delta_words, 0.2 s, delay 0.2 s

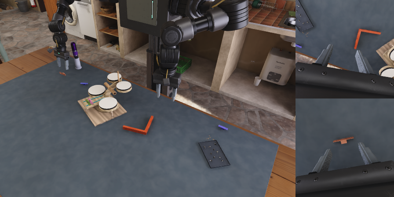R -625 765 1345, -10 98 -16, -86 0 51, 70. L 84 567 734, 0 100 0, -93 0 38, 60. Camera 823, 0 62 78, 100 0 0

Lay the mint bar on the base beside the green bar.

R right 1 down 5 tipaway 0 close 5 L right 0
